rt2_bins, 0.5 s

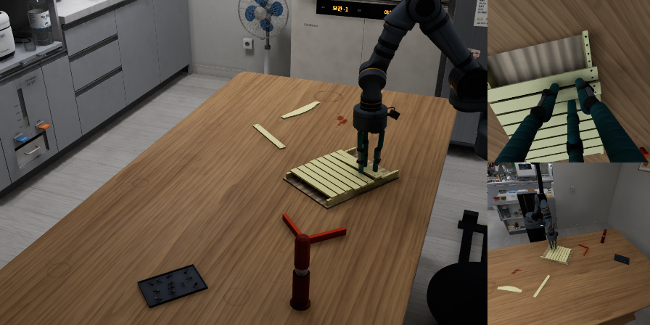R 456 184 48, -4 2 -100, -100 4 4, 35. Base. Camera 183 1760 945, 35 -80 -49, -92 -39 -2

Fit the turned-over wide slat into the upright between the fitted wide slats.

0 128 130 128 128 128 128 194 128 128 128
